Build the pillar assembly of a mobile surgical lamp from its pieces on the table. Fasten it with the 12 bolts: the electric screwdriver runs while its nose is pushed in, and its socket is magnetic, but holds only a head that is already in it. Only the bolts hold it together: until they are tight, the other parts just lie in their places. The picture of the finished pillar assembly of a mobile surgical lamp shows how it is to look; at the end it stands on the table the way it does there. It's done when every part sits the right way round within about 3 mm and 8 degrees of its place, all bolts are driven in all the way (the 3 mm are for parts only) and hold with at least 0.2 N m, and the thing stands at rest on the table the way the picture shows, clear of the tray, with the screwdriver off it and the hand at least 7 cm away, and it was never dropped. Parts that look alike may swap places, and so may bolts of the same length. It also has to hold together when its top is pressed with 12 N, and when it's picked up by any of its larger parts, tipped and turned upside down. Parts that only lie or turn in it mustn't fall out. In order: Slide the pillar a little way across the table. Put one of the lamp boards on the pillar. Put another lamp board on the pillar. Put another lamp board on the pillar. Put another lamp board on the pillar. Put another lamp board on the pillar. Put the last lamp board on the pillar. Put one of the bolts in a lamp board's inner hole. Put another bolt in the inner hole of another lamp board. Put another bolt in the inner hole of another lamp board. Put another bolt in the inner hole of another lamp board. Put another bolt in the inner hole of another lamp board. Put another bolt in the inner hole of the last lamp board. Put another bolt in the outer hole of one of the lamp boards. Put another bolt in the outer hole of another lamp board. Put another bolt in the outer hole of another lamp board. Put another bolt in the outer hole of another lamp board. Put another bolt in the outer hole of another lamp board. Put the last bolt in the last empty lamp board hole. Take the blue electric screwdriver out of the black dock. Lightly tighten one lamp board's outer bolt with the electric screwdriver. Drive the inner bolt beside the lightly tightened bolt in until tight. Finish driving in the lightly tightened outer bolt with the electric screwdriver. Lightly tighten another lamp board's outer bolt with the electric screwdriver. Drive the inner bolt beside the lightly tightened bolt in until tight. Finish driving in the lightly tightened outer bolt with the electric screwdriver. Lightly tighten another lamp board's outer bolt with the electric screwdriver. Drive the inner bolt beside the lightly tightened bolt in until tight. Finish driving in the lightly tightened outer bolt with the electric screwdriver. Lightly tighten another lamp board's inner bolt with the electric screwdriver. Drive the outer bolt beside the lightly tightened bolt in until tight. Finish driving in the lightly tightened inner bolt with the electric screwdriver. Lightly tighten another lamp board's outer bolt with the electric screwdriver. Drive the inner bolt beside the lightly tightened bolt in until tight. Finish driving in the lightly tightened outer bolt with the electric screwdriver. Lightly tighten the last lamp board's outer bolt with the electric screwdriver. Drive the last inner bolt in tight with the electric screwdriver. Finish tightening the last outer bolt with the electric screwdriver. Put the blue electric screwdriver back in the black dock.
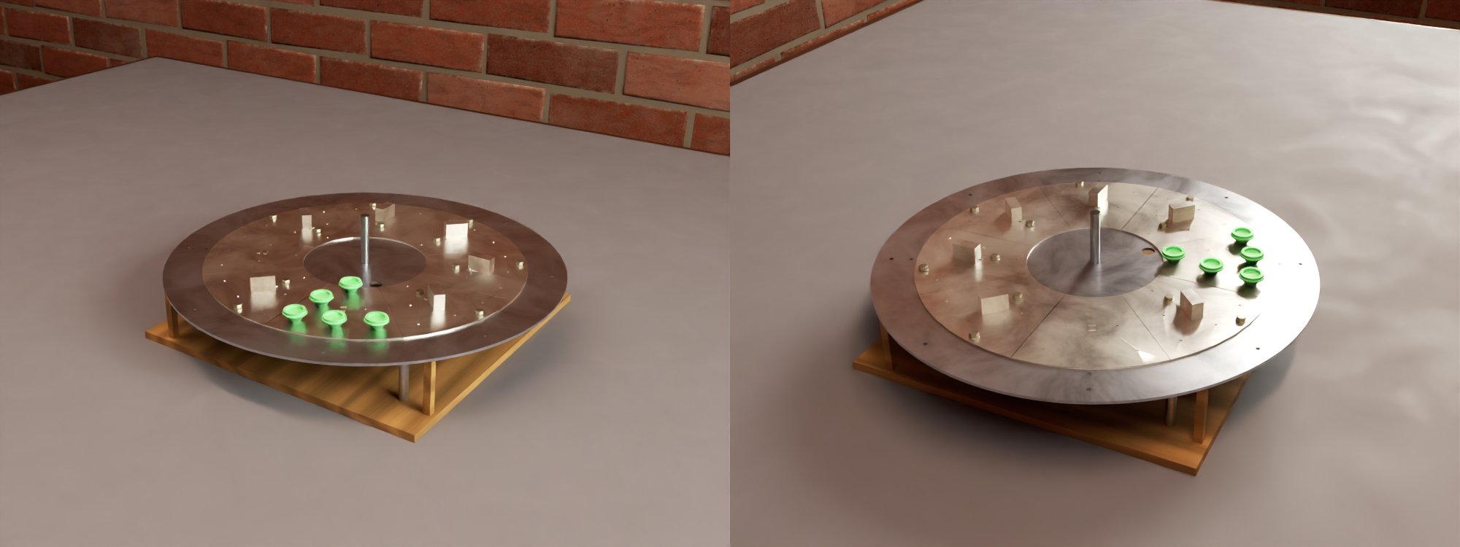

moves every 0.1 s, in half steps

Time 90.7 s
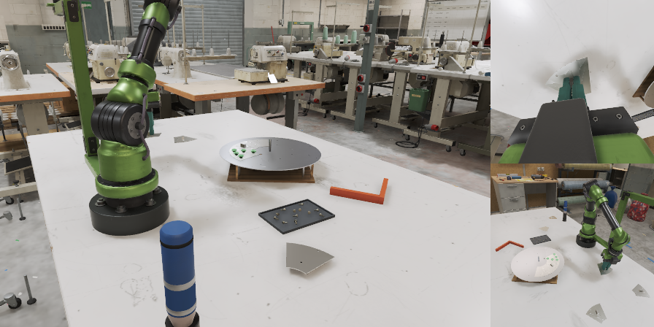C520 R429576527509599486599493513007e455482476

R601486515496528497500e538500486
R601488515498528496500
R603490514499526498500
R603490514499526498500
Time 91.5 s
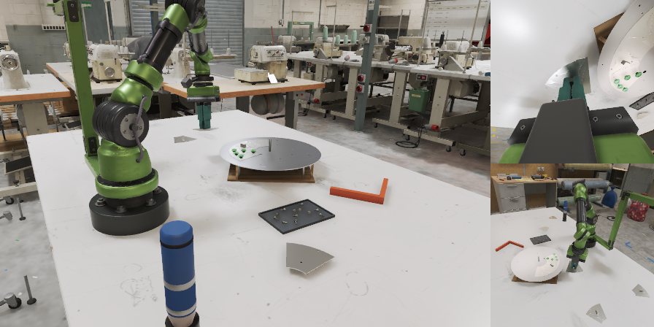C520 R473572532504599483596492472007e469483471

R597494508504526500500
R597490503504526500500
R601492502507526501500e539516490
R602496504509526500500
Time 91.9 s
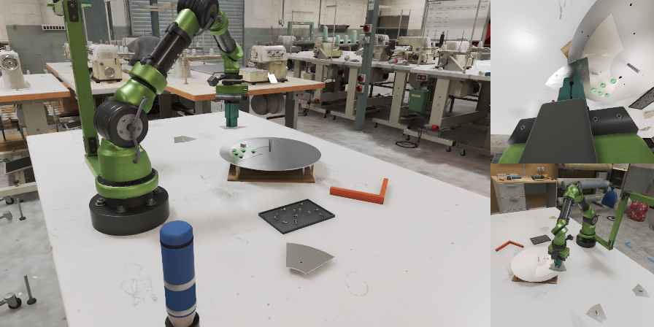C520 R495571533500599487588494453007e477486469

R604498503509526500500
R604496503510526497500
R602496504510524497500
R597498502510524497500
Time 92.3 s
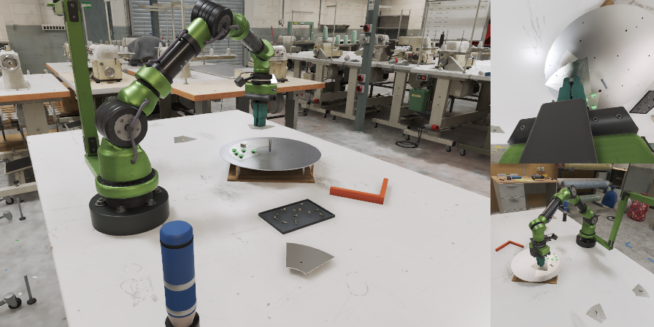C520 R517570534499600494578497437007e484492469

R585506496510520497500
R569518495510516497500
R547526497505510497500
R524532499502506499500
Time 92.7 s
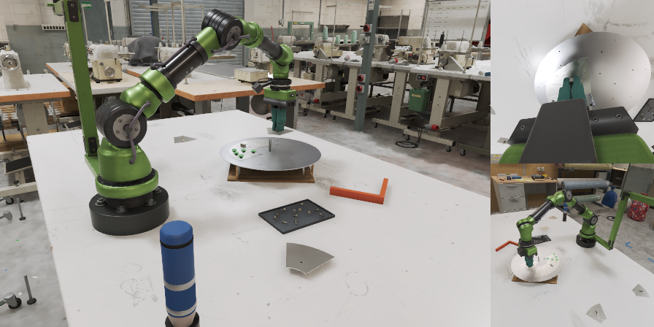C520 R530574533500600499571500429007e490497469

R509528500
R501520497
R499510498
hold
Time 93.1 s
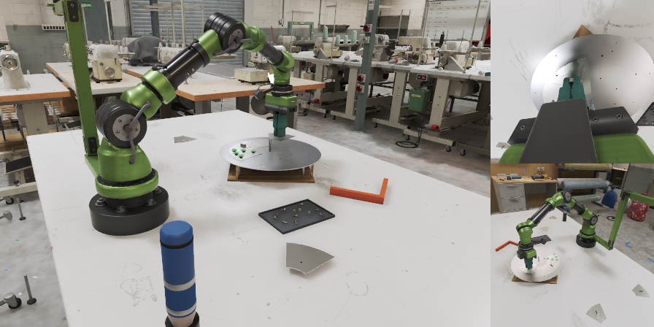C520 R531578533500600500570500429007e491499469

hold
hold
R500500500
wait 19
R500504500
R501512502
R501520502
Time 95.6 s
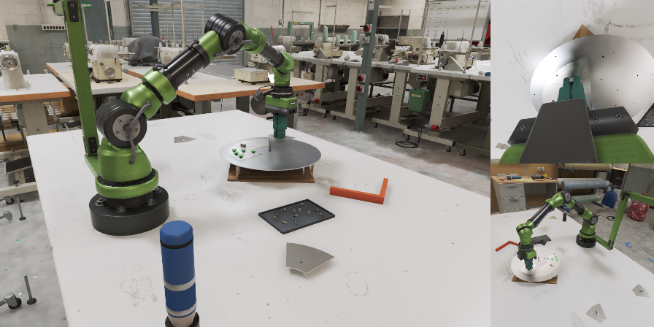C520 R531579533500600500570500429007e492499469

R502524504
R501520502
R501512502
R500508500
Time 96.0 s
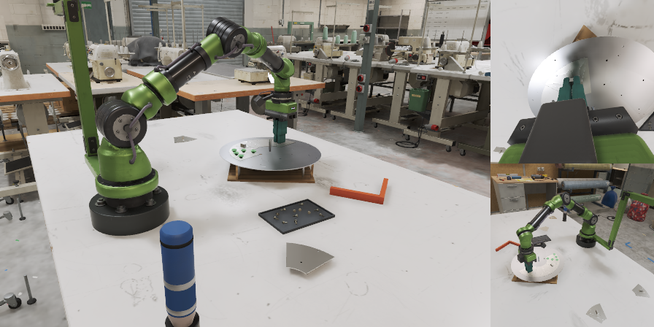C520 R531583533500600500570500429007e493501470

R499504498
R498502496
R498502496
R498502496
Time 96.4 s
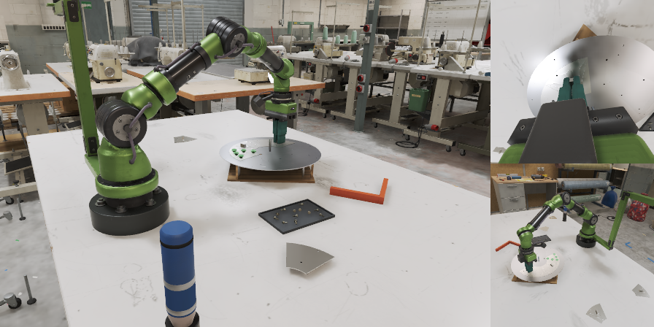C520 R531583533500600500570500429007e493501470

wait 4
R500502500500500500521
R500500500
hold
hold
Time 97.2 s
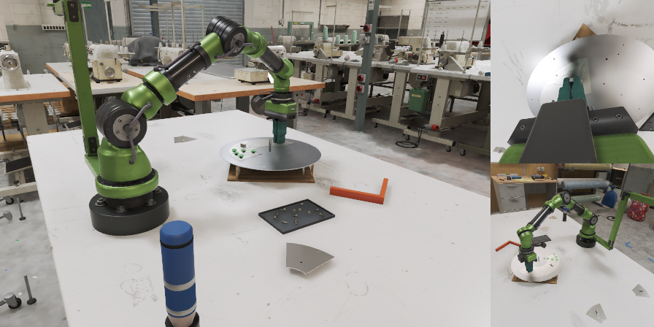C520 R531583533500600500570500429014e493501470

hold
hold
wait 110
R500498500
R500492500
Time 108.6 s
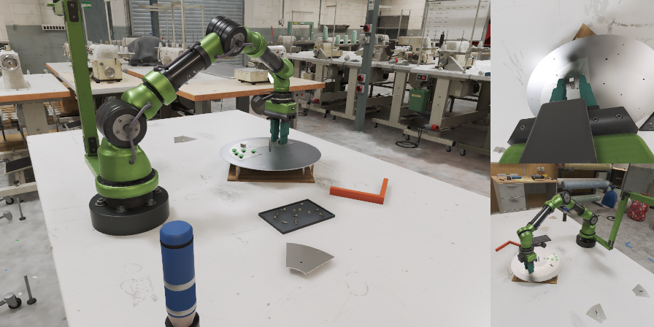C520 R531583533500600500570500429028e493501470

R500484500
R500474500e501494493
R497464504
R487460511500496500500
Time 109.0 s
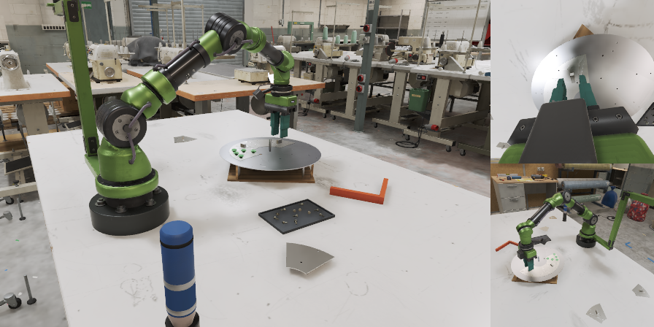C520 R530577533500600500570500429028e492499469

R473464522500490500500
R454472534503484501500
R436480542503480501500
R424490550501474502500
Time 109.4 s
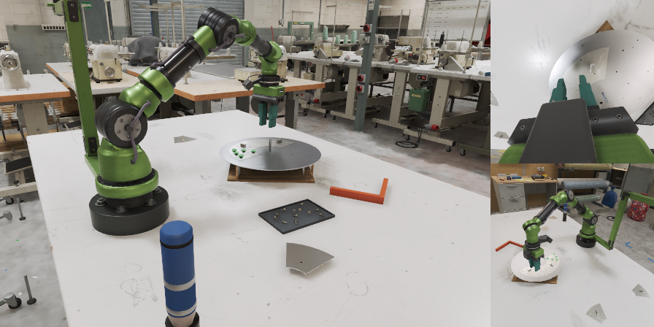C520 R519571541500600501579501439028e488496471

R419496553503472501500
R414498556504472500500
R412496557504470500500
R411498555504470500500
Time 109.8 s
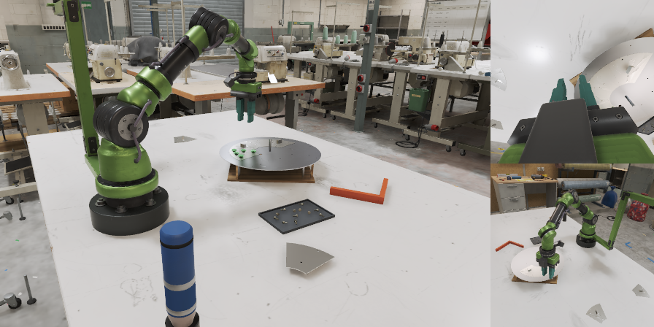C520 R500571553499600504591503458028e482496477

R412502552504472500500
R411504550504472500500
R411506550506470499500e477514529
R409510551508470498500
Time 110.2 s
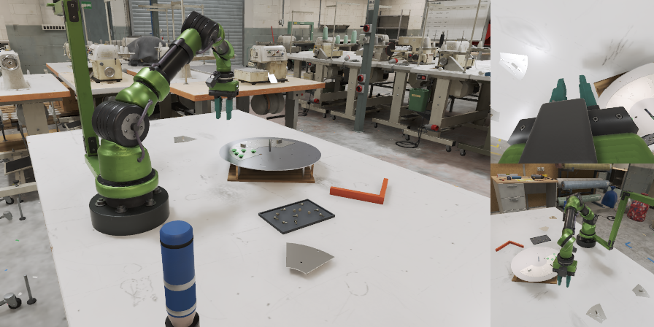C520 R481572565498600507598503479028e475498484

R410512548508472498500
R409514547508472498500
R409512547511472499500
R410514544511470499500
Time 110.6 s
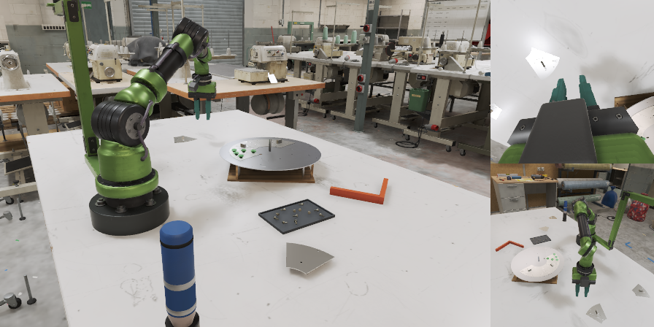C520 R461575575497599513600503501028e468502490

R414516542510472497500
R421520539510476497500
R434524533508480498500
R453528523506484499500
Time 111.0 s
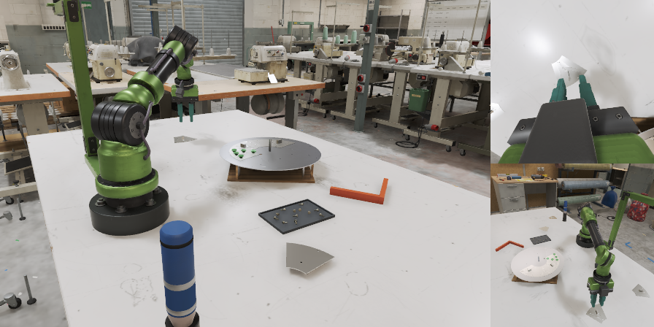C520 R445579583496598519598500519028e461506496

R470528512504490500500
R487522506
R498514501
R502508499
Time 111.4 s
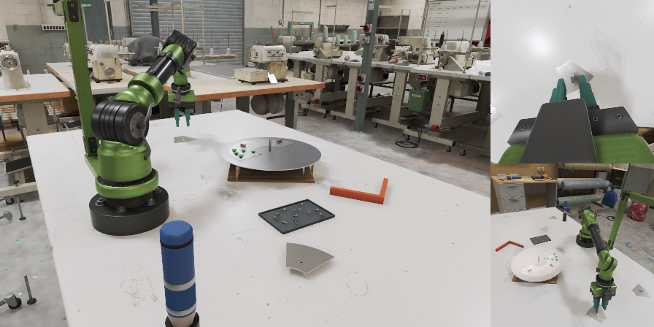C520 R442584584496598520598500522028e459509498

hold
hold
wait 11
R500506500
R499516498
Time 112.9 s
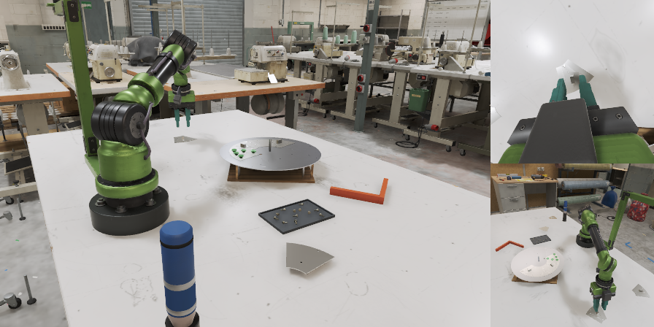C520 R442584584496598520598500521028e459509498

R496528497500498500500
R496538495
R496538497e509516505
R499532498
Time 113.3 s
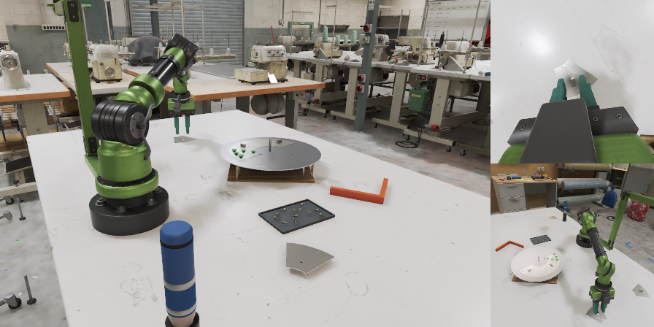C520 R441591583495598520597500522028e460512499

R502524499
R500514500
R500508500
R500504500
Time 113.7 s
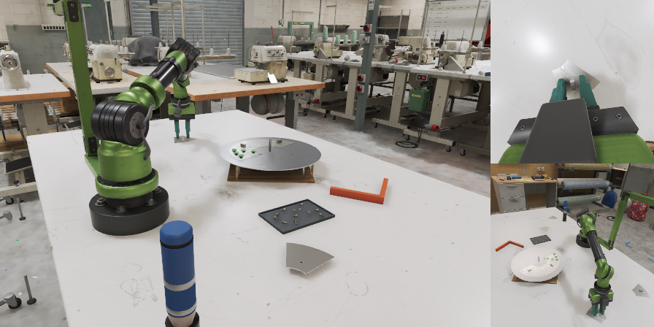C520 R441595583495598520597500522028e461514499

hold
R500500500500500500472
hold
hold
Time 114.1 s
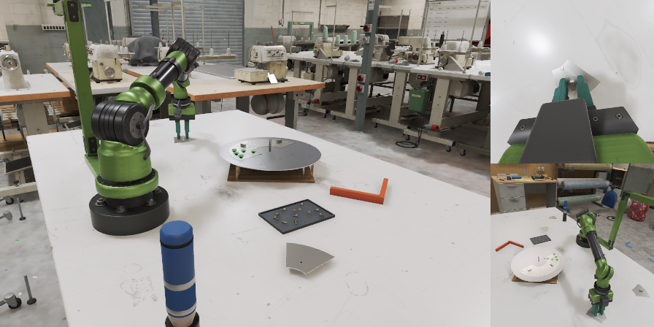C520 R442595583495598520597500522014e461514500

hold
hold
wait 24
R500498500
R500492500
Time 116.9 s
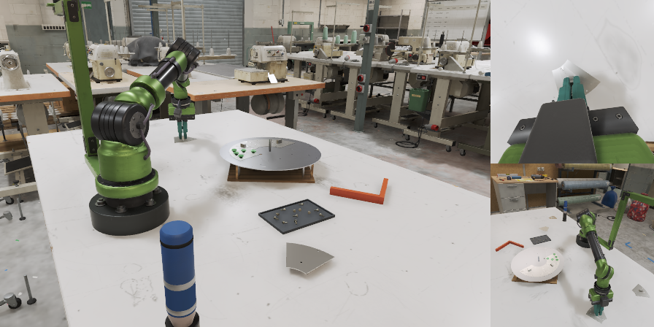C520 R442595583495598520597500522007e461514499

R501482502
R501470502
R504462498
R513456489498504501500
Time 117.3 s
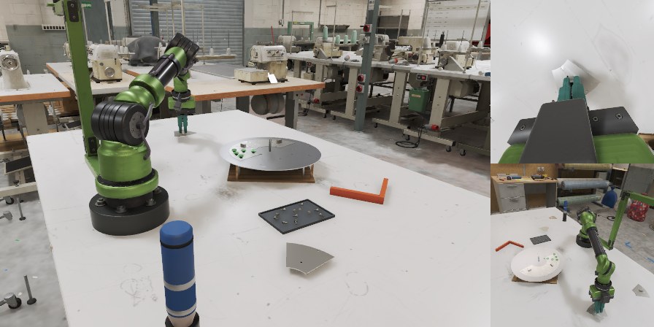C520 R442588583495598520598500522007e461511498

R525458474496508500500
R540462458494512501500
R551470446494516501500
R561476434492518502500
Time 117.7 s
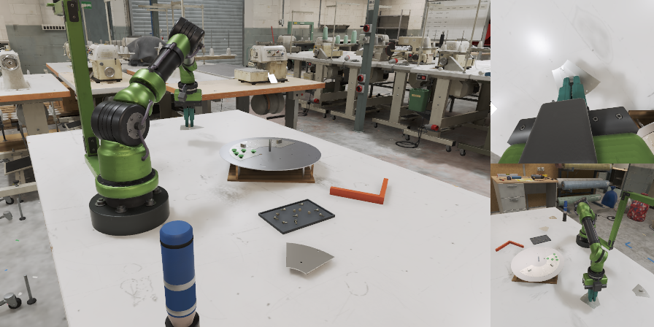C520 R452580573497599517599501512007e466502491

R567480427491520500500e539454448
R567482423491522500500
R567482423493522499500
R565482424494522501500
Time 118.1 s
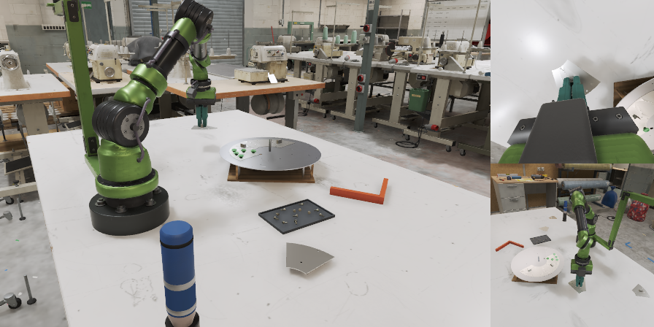C520 R466576556499599512600502496007e473491479

R563484424496524500500
R559484424496524500500
R558482423497524499500
R560482422499526498500
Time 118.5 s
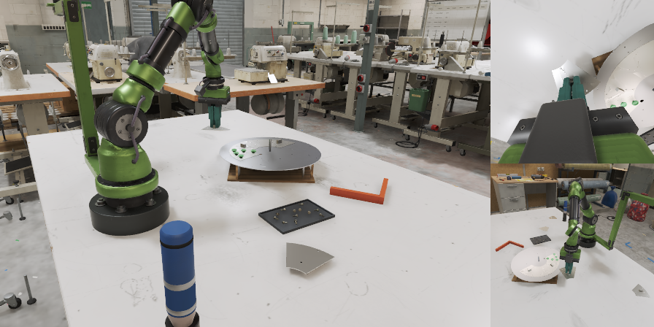C520 R479572539501599511597501477007e474482465

R561486421499526498500e498468436
R561488421500526500500
R559490420502526499500
R559492420501526497500
